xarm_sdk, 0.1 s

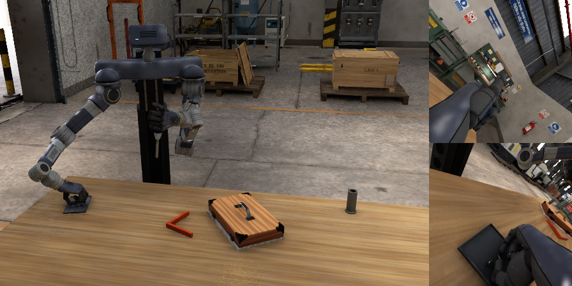R 439 -361 0, -3 12 -99, -21 97 12, 4, tips 17 34 106, 19 61 108, 6 44 74, -10 40 66, -21 39 59. L 538 -45 437, -16 -97 18, -98 14 -13, 0, tips 64 -96 80, 22 -38 74, 5 -36 74, -11 -34 73, -29 -45 76. Base. Camera 2255 -41 946, -92 15 -35, 17 99 -1
right.set_servo_cartesian([439.4, -361.5, -0.3, 173.1, -0.1, -167.6])
right.set_gripper_position(31)
right.move_thumb(17.4, 33.7, 106.0)
right.move_index(18.6, 60.5, 107.8)
right.move_middle(5.8, 43.9, 73.9)
right.move_ring(-9.8, 40.0, 66.1)
right.move_little(-21.0, 39.3, 59.4)
left.set_servo_cartesian([537.7, -44.8, 436.6, -36.3, -77.0, 117.4])
left.set_gripper_position(0)
left.move_thumb(63.8, -95.9, 79.6)
left.move_index(21.8, -37.6, 73.8)
left.move_middle(5.0, -35.8, 73.9)
left.move_ring(-10.8, -33.9, 72.7)
left.move_little(-28.7, -45.5, 75.7)
base.move(0.0, 0.0, 0.0)

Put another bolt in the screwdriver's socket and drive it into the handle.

right.set_servo_cartesian([439.3, -360.6, -3.2, 173.0, -0.2, -167.7])
right.set_gripper_position(37)
right.move_thumb(17.5, 33.0, 106.2)
right.move_index(17.6, 59.5, 107.9)
right.move_middle(5.7, 43.9, 73.9)
right.move_ring(-9.9, 40.0, 66.2)
right.move_little(-20.7, 39.3, 59.3)
left.set_servo_cartesian([537.5, -44.9, 437.2, -37.0, -77.3, 118.3])
left.move_thumb(63.9, -95.9, 79.5)
left.move_index(21.8, -39.2, 68.4)
left.move_middle(5.0, -38.7, 66.9)
left.move_ring(-11.3, -36.6, 66.3)
left.move_little(-28.7, -44.9, 73.8)
base.move(0.2, 0.2, 0.0)
